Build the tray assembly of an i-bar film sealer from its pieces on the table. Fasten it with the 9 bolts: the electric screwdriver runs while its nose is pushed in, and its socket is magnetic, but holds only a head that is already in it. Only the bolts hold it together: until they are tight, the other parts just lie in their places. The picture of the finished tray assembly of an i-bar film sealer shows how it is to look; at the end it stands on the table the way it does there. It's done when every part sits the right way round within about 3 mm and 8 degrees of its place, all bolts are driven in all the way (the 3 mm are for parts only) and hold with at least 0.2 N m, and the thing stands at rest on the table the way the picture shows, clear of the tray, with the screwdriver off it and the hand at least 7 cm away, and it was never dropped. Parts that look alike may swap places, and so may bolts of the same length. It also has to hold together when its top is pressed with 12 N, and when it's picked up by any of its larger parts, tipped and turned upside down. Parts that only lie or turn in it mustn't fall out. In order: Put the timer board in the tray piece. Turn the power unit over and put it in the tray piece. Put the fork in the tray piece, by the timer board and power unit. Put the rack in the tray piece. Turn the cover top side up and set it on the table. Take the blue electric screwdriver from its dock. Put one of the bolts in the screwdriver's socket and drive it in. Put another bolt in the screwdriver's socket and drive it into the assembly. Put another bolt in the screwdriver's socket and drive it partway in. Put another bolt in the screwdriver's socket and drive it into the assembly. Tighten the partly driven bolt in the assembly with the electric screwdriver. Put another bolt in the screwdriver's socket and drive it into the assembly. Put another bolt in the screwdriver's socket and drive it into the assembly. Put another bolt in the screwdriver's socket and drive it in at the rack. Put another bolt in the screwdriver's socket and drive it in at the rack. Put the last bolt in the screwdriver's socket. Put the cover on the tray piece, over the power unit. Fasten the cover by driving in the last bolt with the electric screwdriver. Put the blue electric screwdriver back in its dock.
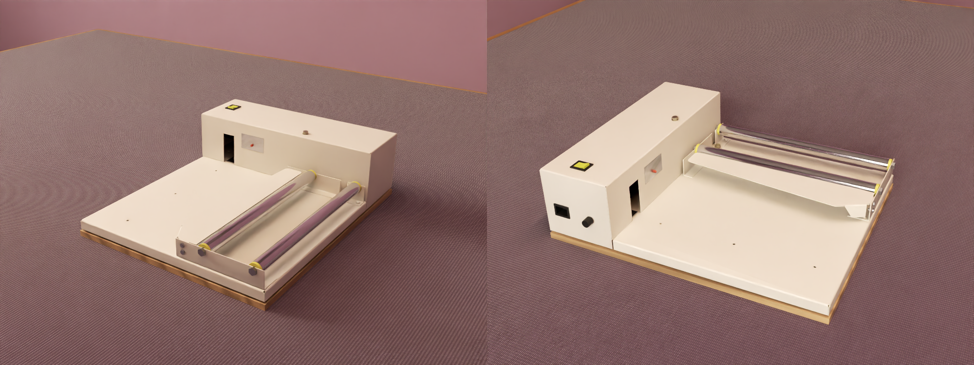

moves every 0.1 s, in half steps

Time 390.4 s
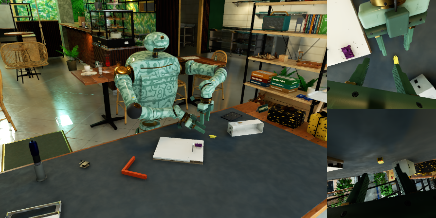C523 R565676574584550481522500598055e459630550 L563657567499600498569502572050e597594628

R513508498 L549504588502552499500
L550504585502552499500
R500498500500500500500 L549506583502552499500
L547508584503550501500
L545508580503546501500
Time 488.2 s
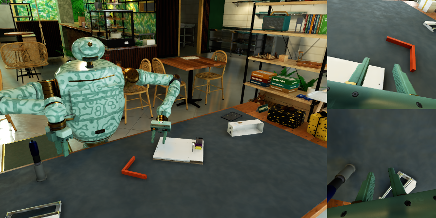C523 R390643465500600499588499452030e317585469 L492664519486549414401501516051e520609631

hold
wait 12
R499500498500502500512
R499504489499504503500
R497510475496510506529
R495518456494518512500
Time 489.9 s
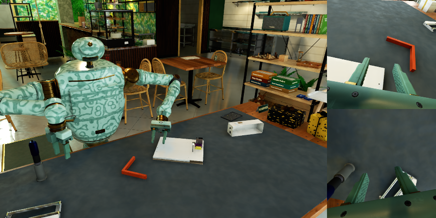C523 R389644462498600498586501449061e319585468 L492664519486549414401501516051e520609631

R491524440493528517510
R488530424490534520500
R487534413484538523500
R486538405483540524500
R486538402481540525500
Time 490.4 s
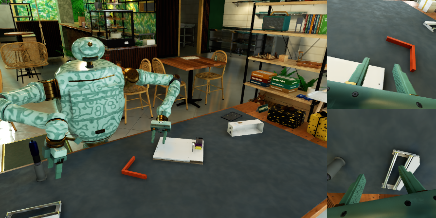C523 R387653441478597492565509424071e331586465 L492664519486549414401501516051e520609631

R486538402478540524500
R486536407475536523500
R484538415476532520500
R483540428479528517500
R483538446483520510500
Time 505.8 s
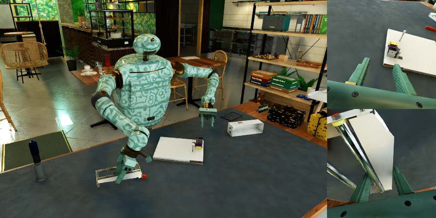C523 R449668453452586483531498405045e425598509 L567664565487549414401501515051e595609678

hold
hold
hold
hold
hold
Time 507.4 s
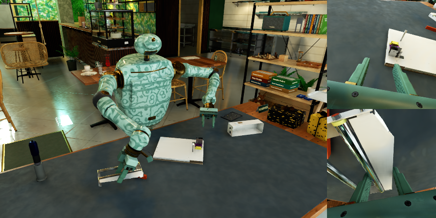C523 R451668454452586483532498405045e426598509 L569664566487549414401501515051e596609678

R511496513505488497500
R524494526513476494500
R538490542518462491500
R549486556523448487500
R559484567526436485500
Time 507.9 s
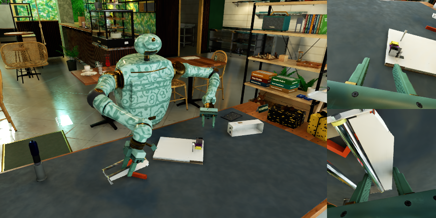C523 R458667462463591481557506418045e420596509 L569664566487549414401501515051e596609678

R565484575525428483500
R569484580524424484500
R567486579519424484500
R566488577515422484500e483502501
R567486579512420483500
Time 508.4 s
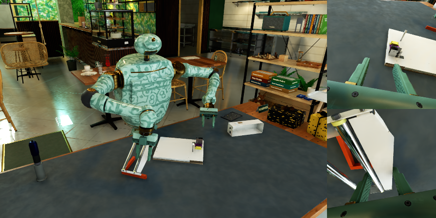C523 R476662485492598483598504483045e412595510 L569664566487549414401501515051e596609678

R567482579507422483500
R569480580503422483500
R569482580499422483500
R571484579494420483500
R570484577490422483500
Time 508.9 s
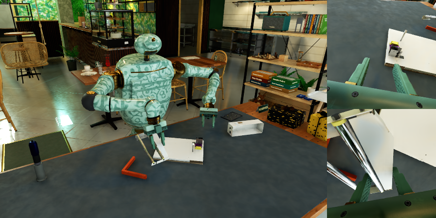C523 R494658504519597486584491553045e413599510 L569664566487549414401501515051e596609678

R571484579486424480500
R571482579482424480500e522518500
R567484575480428481500
R560490569478434482500
R548498559480446485500
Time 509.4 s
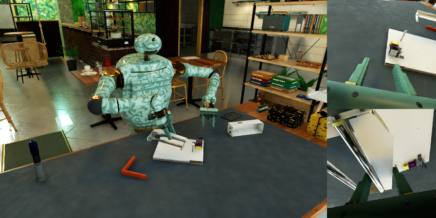C523 R511656523543590490532495595045e419605510 L569664566487549414401501515051e596609678

R536506543486462489500
R524510526489476492500
R511512513494488496500
R501508506
hold
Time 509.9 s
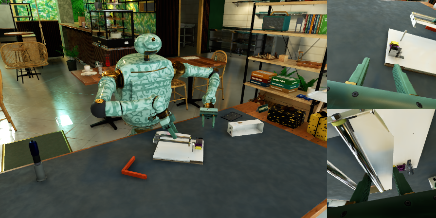C523 R515658527548587491517500598045e422609511 L569664566487549414401501515051e596609678

hold
hold
hold
hold
R500498500497500499500
hold
R498498501
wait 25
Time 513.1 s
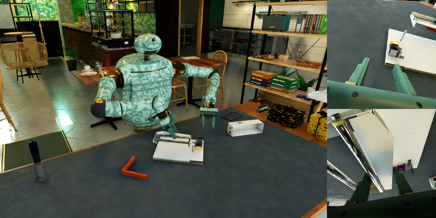C523 R515658527549587491517501598045e422610511 L569664566487549414401501515051e596609678

R498502501
R498508501
R496518502500500500500
R498530501
R498540501
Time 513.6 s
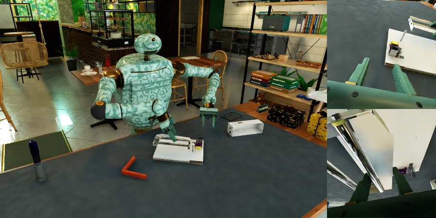C523 R515664527549587491517500598045e421612511 L569664566487549414401501515051e596609678

R499544503
R499546503
R499544503
R499538503
R499530503
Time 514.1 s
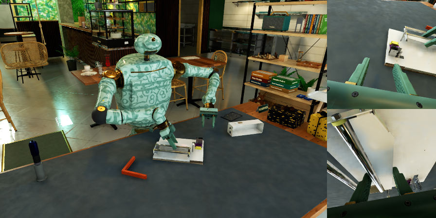C523 R515676527549587491517501598045e421619513 L569664566487549414401501515051e596609678

R499522503
R498512501499500498500
R498506501
R498504501500500500500
hold
hold
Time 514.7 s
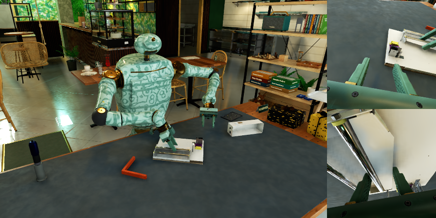C523 R515679528549586491517501598045e421622514 L569664566487549414401501515051e596609678

hold
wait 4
R499500503503500501515
R499500503502500499508
R500498500500500500500
R497494499
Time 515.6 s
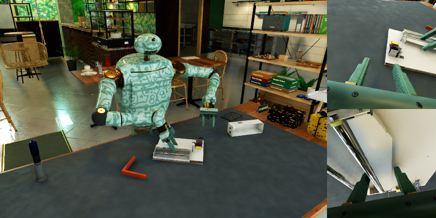C523 R515679528549586491517500599053e421622514 L569664566487549414401501515051e596609678

R496490500
R492484502
R487474502500500500503
R481460502
R478448504
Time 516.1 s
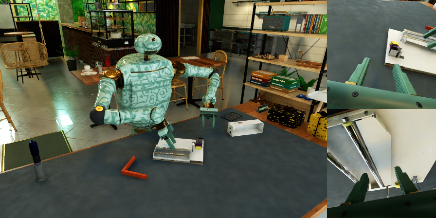C523 R512673528549586491517500599056e418619513 L569664566487549414401501515051e596609678

R476436505
R482430504
R489434501
R494446501500500500505
R498460501
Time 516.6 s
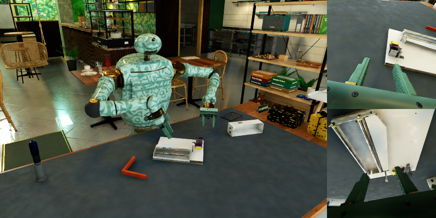C523 R508657529550586491517500598061e414609511 L569664566487549414401501515051e596609678

R498474501500500500497
hold
hold
hold
hold
R501498502
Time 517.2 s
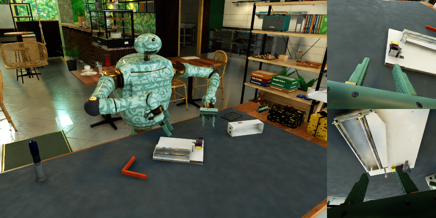C523 R508654529550586491517500598058e414607510 L569664566487549414401501515051e596609678

hold
hold
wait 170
R502504499
R505512497500500500503
R513526498
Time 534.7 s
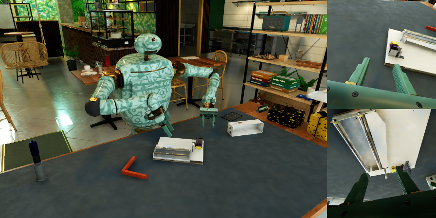C523 R509655528550586491517500599061e415607510 L569664566487549414401501515051e596609678

R520538499500500500496
R525548497
R528556493499498498500
R528556493
R528550493
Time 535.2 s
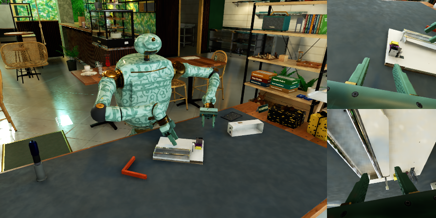C523 R516669527550586492516500599056e421616512 L569664566487549414401501515051e596609678

R525544497
R521536497
R516528497
R513520498
R507512501
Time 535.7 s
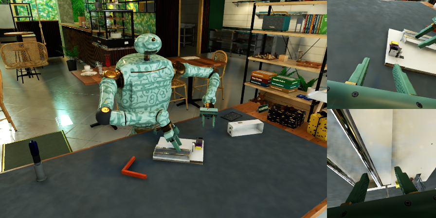C523 R521678526550586492516500599056e426621514 L569664566487549414401501515051e596609678

R503506501
hold
R500500500
R500500500502500499495
hold
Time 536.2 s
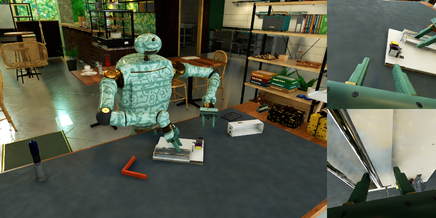C523 R521678526550586492516499599051e426622514 L569664566487549414401501515051e596609678

R500498500500500500500
R500498500500500500497
hold
hold
R498500501500500500496
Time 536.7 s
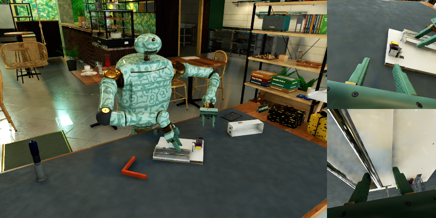C523 R521678526550586492516499599044e426622514 L569664566487549414401501515051e596609678

hold
R499498503500500500496
R500498500
R500498500500500500496
R500498500500500500490
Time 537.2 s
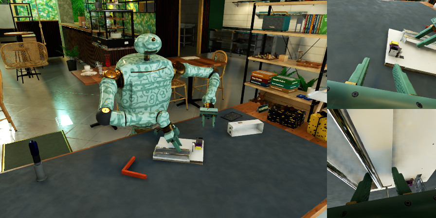C523 R521678526550586492516499599043e426622514 L569664566487549414401501515051e596609678

hold
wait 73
R499498498498502501500
hold
R497498499500502500500
R497500499
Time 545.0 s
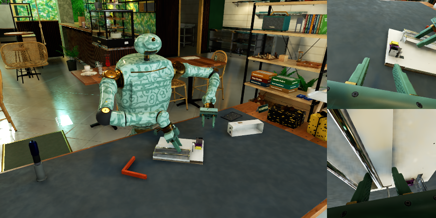C523 R521678526550586492518499598042e426622514 L569664566487549414401501515051e596609678

hold
hold
R498500501
R498502501499500498500
hold
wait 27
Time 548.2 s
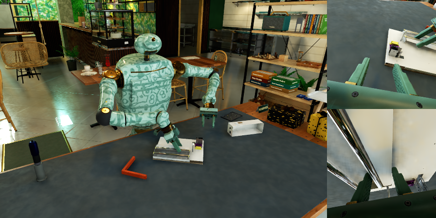C523 R521679526550586491518499598042e426622514 L569664566487549414401501515051e596609678

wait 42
R498500501500500500515
R498500501500500500507
R501498502
R501496502
R498494501
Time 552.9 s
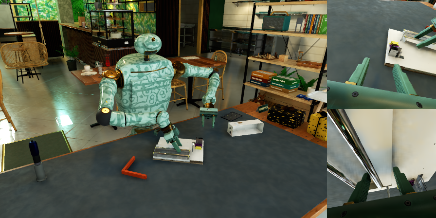C523 R521679526550586491518499598049e426622514 L569664566487549414401501515051e596609678

R492486502
R486476502500500500504
R482462504
R480450505
R479438503
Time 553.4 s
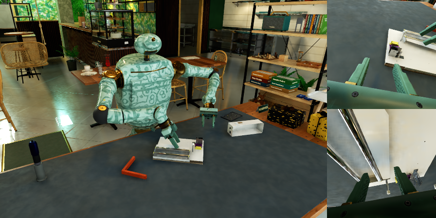C523 R517671527550586491518499598053e422618513 L569664566487549414401501515051e596609678

R479430503
R484434503
R491442500500500500505
R497456499
R498472501500500500497
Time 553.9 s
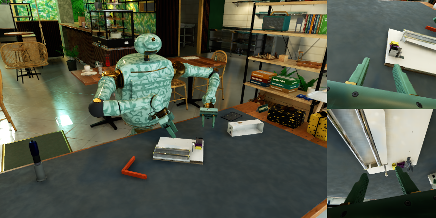C523 R514655527551586491518500598058e419608510 L569664566487549414401501515051e596609678

R499486503
hold
R500498500
hold
hold
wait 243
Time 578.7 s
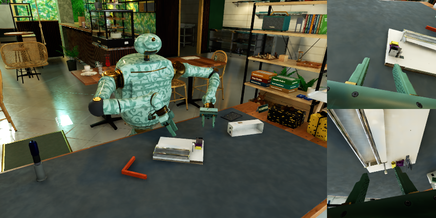C523 R514653527551586491518499598055e419607510 L569664566487549414401501515051e596609678

L496498497504500498500
L493498495508500498500
L485498492519500498500
L480498490527498496500
L471498485537500493500
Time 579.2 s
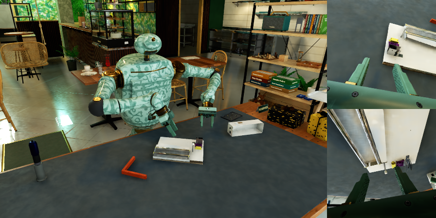C523 R514653527551586491518500598055e420607510 L565664564489562422401501515051e597609674

L463496482545500492500
L458494482549500492500
L459490484549500492500
L461488483551500491500
L461488483551500491500
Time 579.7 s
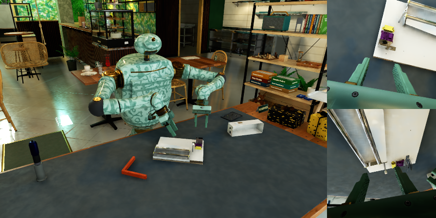C523 R514653527551586491518500598055e420607510 L556663560494588452401502516051e601611647

L458486482551500491500
L459486484549500492500
L464488486545500492500
L472490487537498493500
L480490492527498496500
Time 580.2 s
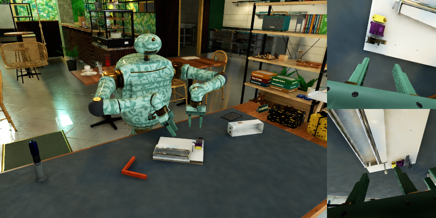C523 R514654527551586491518499598055e420607510 L546660555501600494401502517051e594602617

L487492495516500497500
L492496497508500498500
hold
L498498501
hold
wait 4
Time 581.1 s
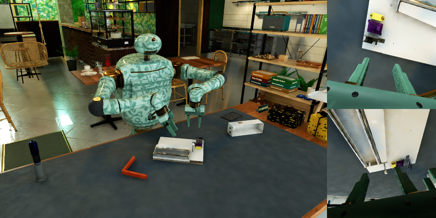C523 R514653527551586491518499598055e419607510 L545659555502600500401502517051e592600611

B500504500
B500511500
B500519500
B500527500
B500534500
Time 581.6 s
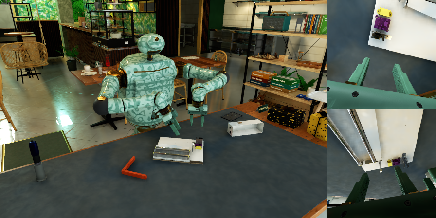C523 R519653530551586491518499598055e426607514 L550659558502600500401502517051e598600615

B500541500
B500548500
B500554500
B500558499
B501561499
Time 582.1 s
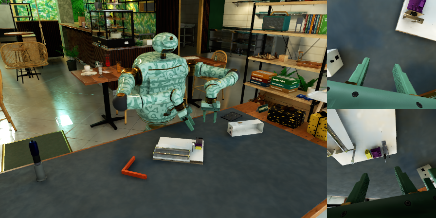C523 R543653544551586491518499598055e448607528 L574659572502600500401502517051e620600628

B501565500
B500565500
B500567500
B500565500
B500564499
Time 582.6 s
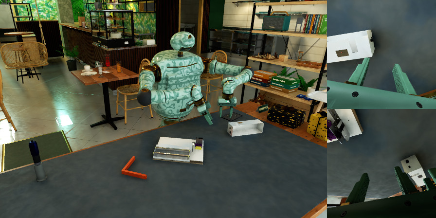C523 R573653562551586491518499598055e478607546 L603659590502600500402502517051e650600646

B500560500
B500557500
B500551500
B500545500
B500539500
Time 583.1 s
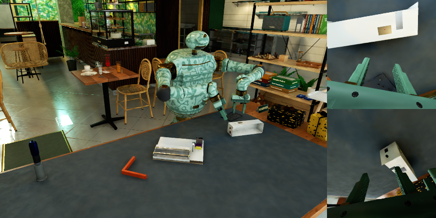C523 R598653577550586491519500598055e503607561 L628659605502600500402502517051e675600661

B500532500
B500524500
B500515500
B500508500
hold
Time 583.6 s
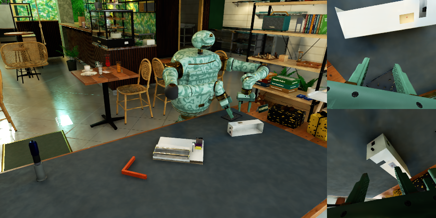C523 R607653583550586491519500598055e513607566 L638659611502600500402502517051e685600667

hold
hold
hold
hold
hold
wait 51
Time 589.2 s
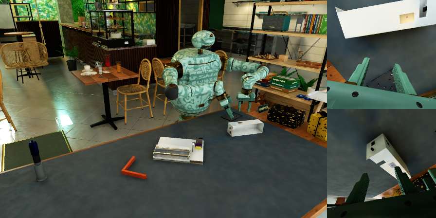C523 R607653583551586491519499598055e513607566 L638659611502600500402502517051e685600667

L504494503
L508484507
L521468516
R500498500500500500510 L536454525
R504500503500498504500 L550440534
